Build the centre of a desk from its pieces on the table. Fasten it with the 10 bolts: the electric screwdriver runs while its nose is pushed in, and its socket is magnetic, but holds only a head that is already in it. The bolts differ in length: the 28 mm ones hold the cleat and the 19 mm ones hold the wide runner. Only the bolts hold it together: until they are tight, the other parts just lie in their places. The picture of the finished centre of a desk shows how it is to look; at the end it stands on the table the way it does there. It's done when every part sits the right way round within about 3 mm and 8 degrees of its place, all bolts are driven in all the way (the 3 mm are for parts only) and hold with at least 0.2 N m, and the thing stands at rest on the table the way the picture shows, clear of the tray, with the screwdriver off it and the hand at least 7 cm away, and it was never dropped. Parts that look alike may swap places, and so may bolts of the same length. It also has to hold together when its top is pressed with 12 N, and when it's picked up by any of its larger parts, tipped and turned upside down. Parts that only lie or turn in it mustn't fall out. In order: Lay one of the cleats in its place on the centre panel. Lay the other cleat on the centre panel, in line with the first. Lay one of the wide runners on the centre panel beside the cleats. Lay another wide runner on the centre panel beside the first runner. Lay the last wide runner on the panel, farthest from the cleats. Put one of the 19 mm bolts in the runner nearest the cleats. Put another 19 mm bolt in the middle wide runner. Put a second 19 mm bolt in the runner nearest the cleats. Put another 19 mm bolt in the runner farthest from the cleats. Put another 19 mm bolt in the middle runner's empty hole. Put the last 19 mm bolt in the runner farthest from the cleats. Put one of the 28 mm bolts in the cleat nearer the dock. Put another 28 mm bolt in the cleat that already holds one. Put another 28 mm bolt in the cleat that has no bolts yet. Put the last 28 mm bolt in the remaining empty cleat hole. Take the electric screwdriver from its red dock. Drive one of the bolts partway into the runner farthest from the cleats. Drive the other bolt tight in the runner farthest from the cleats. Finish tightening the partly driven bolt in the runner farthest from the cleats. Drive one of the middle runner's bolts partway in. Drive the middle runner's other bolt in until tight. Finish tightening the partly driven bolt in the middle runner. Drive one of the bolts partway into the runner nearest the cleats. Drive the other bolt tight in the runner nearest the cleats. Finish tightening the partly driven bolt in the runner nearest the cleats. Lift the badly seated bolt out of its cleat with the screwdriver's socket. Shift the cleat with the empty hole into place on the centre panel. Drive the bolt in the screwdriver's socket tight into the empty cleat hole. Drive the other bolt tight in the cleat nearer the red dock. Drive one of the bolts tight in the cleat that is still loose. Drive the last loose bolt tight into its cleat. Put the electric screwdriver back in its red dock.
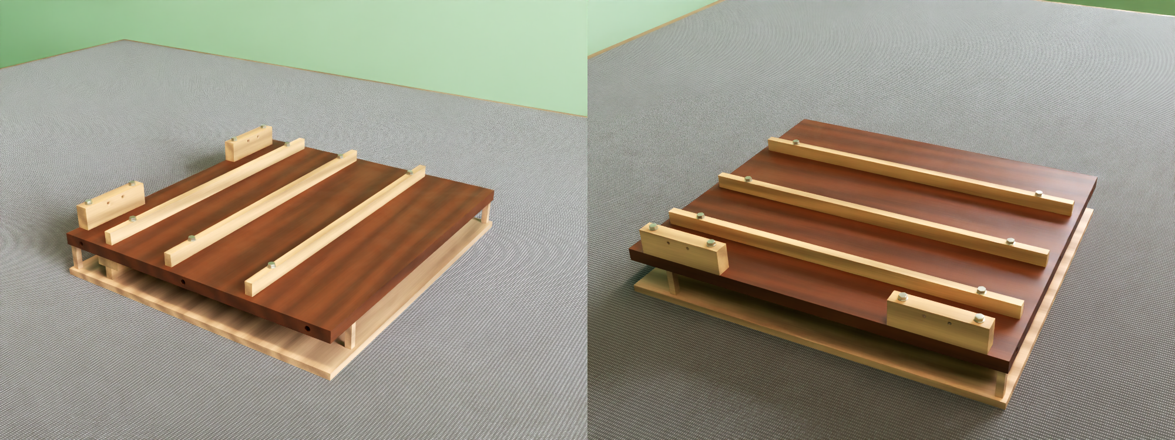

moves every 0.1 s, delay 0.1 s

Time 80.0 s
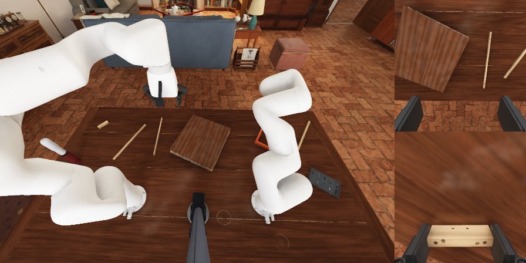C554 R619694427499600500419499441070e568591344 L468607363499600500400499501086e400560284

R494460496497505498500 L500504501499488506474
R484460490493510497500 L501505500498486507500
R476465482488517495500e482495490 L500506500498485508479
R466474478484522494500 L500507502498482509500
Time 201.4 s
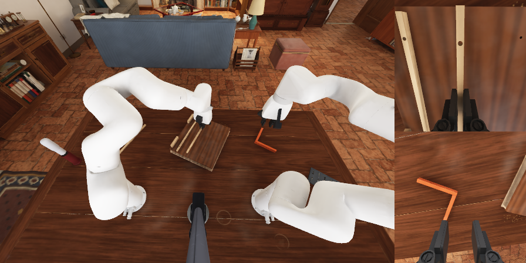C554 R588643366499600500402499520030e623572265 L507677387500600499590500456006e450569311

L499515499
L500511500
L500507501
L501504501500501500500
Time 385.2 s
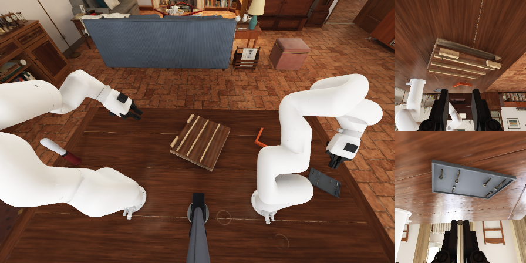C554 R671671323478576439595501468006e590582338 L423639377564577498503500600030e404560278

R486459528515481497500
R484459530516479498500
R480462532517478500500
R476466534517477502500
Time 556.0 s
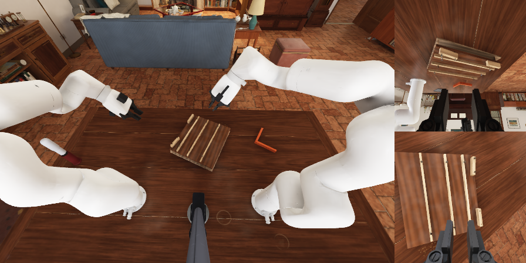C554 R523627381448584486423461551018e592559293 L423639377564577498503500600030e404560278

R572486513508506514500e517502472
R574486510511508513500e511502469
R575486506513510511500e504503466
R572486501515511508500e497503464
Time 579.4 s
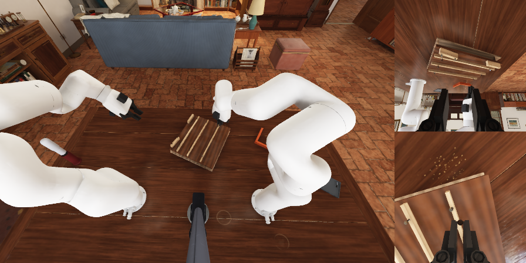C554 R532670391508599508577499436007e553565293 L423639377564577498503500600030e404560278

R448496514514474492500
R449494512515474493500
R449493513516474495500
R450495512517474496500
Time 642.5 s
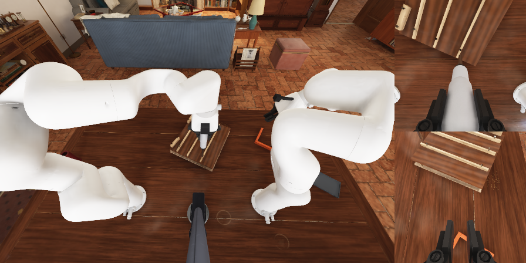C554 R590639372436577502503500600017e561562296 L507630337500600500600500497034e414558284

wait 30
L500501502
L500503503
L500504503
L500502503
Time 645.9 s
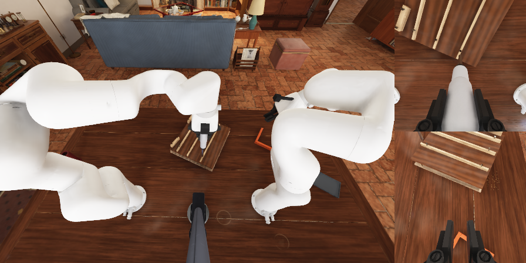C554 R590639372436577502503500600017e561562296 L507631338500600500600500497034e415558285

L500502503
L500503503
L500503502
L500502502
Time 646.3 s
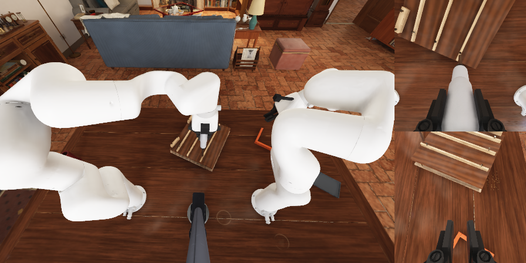C554 R590639372436577502503500600017e561562296 L507633339500600500600500497034e415558285

L500502502
L500503503
hold
hold
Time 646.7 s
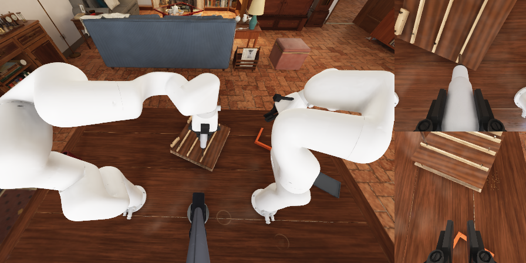C554 R590639372436577502503500600017e561562296 L507634340500600500600500497034e416558286

hold
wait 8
L500500500
hold
hold
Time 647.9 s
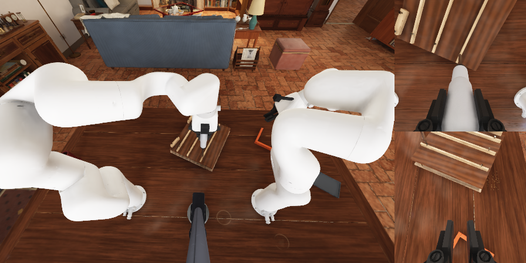C554 R590639372436577502503500600017e561562296 L507634340500600500600500497034e416558286

L500500500
hold
L500500500
hold
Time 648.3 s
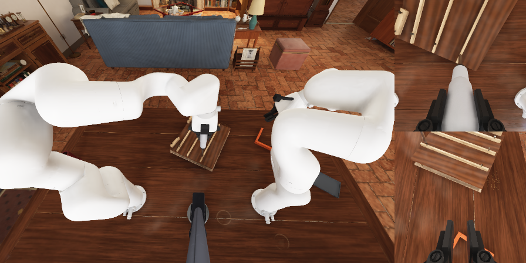C554 R590639372436577502503500600017e561562296 L507635340500600500600500497034e416558286

L500500500
hold
hold
L501500500
hold
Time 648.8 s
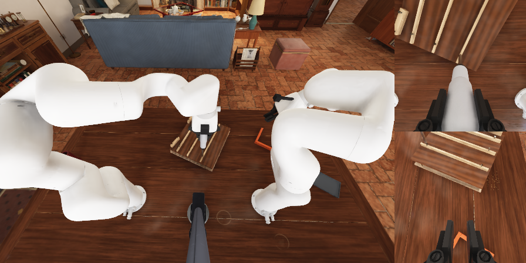C554 R590639372436577502503500600017e561562296 L507635340500600500600500497034e416558286

L500500500
hold
L500499500
L500500500
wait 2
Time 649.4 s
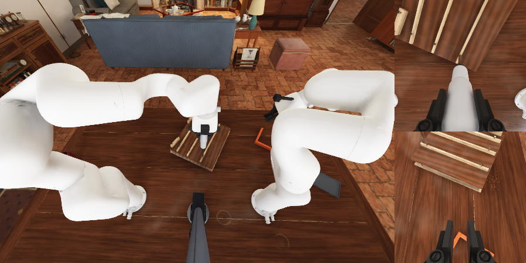C554 R590639372436577502503500600017e561562296 L507635340500600500600500497034e416558286

L500500500
hold
hold
hold
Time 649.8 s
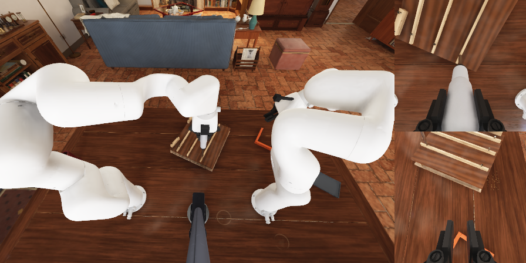C554 R590639372436577502503500600017e561562296 L507635340500600500600500497034e416558286

hold
hold
hold
hold
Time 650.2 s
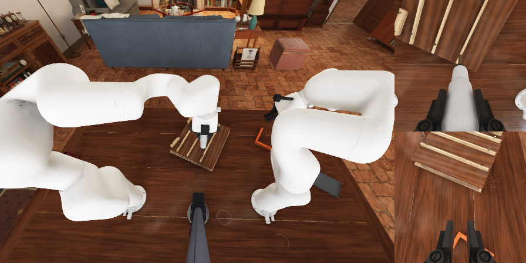C554 R590639372436577502503500600017e561562296 L507635340500600500600500497034e416558286

hold
hold
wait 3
L500500499
L500500498
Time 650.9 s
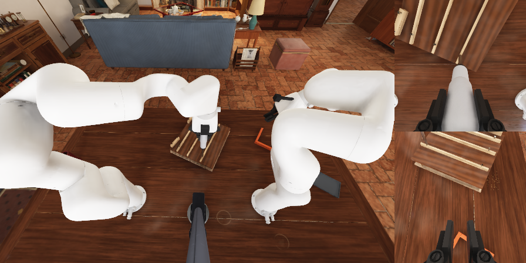C554 R590639372436577502503500600017e561562296 L507635340500600500600500497034e416558286

hold
L501500498
hold
hold
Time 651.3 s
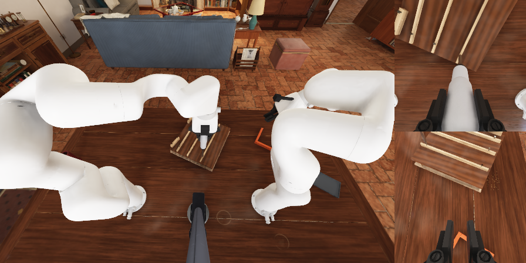C554 R590639372436577502503500600017e561562296 L507635340500600500600500497034e416558286

hold
hold
hold
L500499500
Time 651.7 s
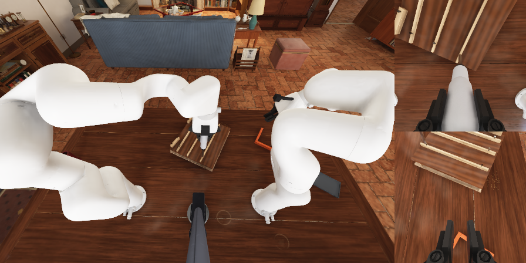C554 R590639372436577502503500600017e561562297 L507635340500600500600500497034e416558286

hold
hold
hold
hold
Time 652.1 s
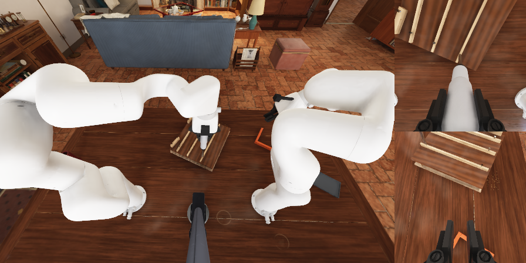C554 R590639372436577502503500600017e561562296 L507635340500600500600500497034e416558286

hold
Le503500495
hold
L500498500
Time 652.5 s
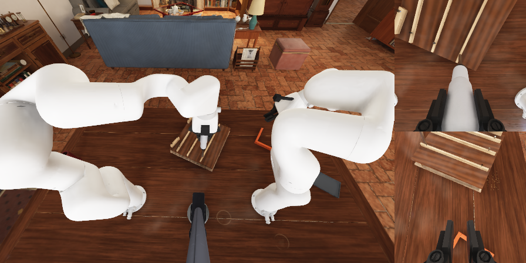C554 R590639372436577502503500600017e561562296 L507635340500600500600500497034e417558285

L499496501
L499494501500504500500
L499493500500508500500
L499493498500513500500
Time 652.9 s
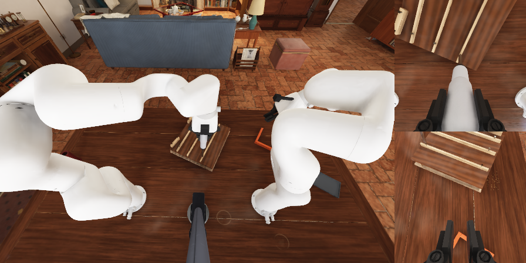C554 R590639372436577502503500600017e561562296 L507634340500600500600500495034e417558284

L499492497500517500500
L499491498500519500500
L498492499500518500500
L498493500500515500500
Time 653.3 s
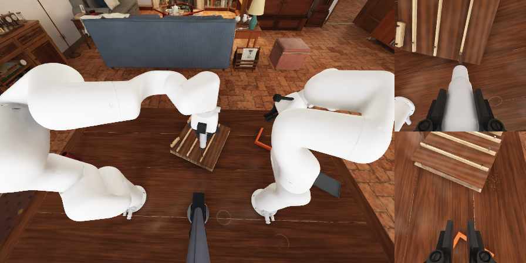C554 R590639372436577502503500600017e561562296 L506631339500600500596500471034e416558284

L499494499500511500500
L500496499500506500500
hold
hold
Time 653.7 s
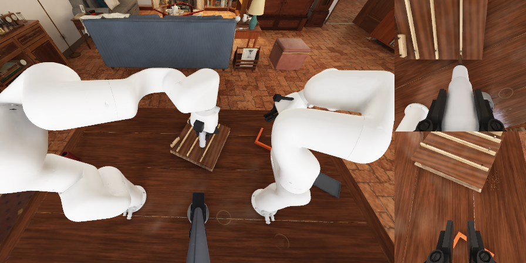C554 R590639372436577502503500600017e561562296 L506629339500600500589500455034e415558283

hold
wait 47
L500500500
L501502501
L502504501
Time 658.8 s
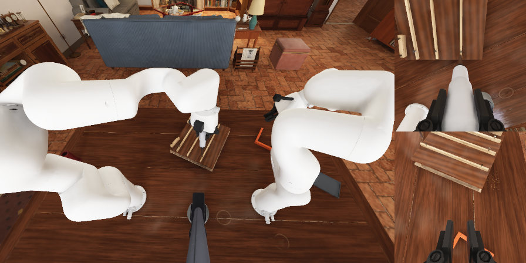C554 R590639372436577502503500600017e561562296 L506630339500600500589500455034e415558284

L502504501
L501502501
L501502501
L501503501
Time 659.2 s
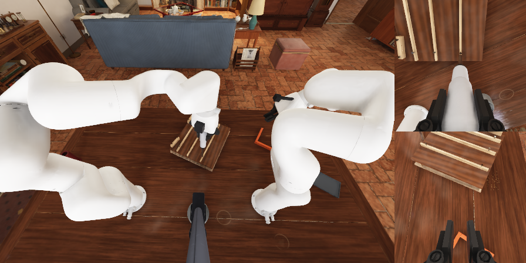C554 R590639372436577502503500600017e561562296 L506631339500600500589500455034e416558284

L501503501
L501503501
L501503501
L501503500
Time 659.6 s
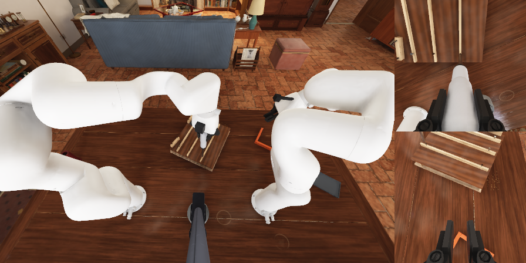C554 R590639372436577502503500600017e561562296 L507633340500600500590500455034e416558285

hold
hold
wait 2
Le502500496
hold
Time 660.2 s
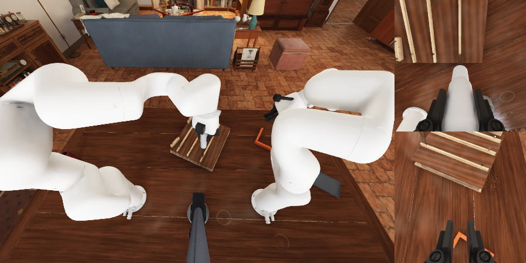C554 R590639372436577502503500600017e561562296 L507634340500600500589500455034e417558285

hold
hold
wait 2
L500501501
hold
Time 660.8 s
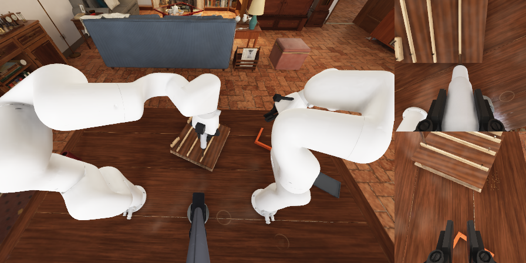C554 R590639372436577502503500600017e561562296 L507634340500600500590500455034e417558284

L500501501
hold
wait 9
L500499499
hold
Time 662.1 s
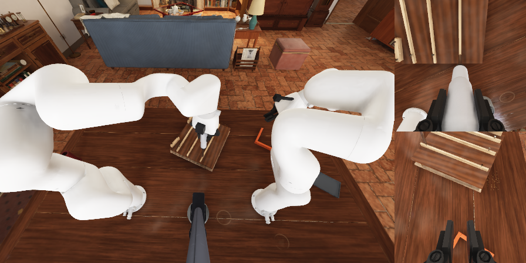C554 R590639372436577502503500600017e561562296 L507634340500600500590500455034e417558284

hold
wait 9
L500500500
hold
hold
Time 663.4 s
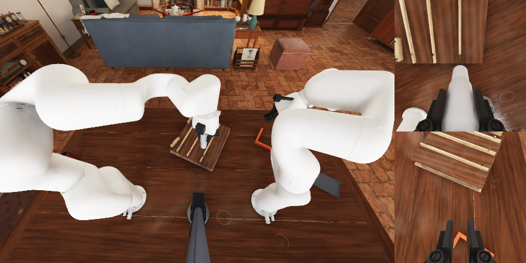C554 R590639372436577502503500600017e561562296 L507635340500600500590500455034e417558284

L500500500
hold
hold
L500499500
